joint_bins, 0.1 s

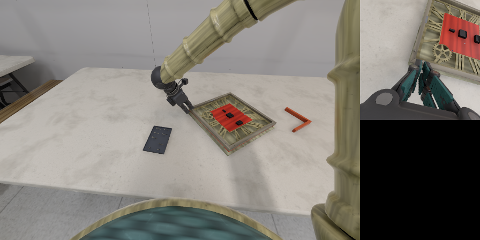R joints 139 1 45 110 -70 -68 -42, 666 26 827, 30 -43 -85, -81 -59 1, 6. Torso joints 412. Base. Head 6 44. Camera 132 8 1264, 71 8 -70, 11 -99 0

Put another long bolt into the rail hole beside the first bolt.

128 128 128 128 128 128 128 1 128 128 128 128 128 128
